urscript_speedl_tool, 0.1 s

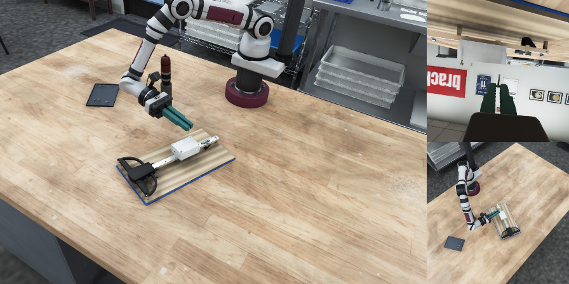R -31 589 745, 79 18 -59, 60 2 80, 6. Camera 1448, 5 66 75, 100 -8 0

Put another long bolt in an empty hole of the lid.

speedl(in_tool([0.027, 0.002, 0.006, 0.00, 0.00, 0.00]), a=5)
rq_move(243)
